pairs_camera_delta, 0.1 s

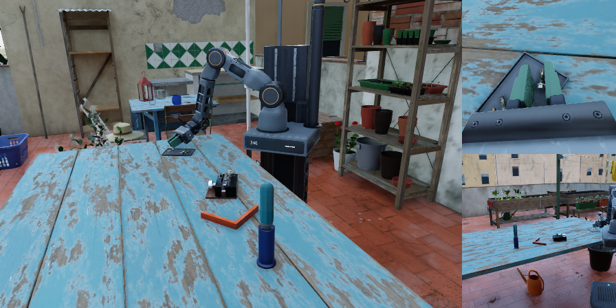R -296 -54 1645, -73 61 -32, -56 -25 79, 18. Base. Camera 1277, -3 -95 -32

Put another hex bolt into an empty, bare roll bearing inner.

position x=+1 y=+5 z=+0 rotation rx=+0.0 ry=+0.0 rz=-0.1 grip=-1 | base forward=+0 left=+0 turn_left=+0.0
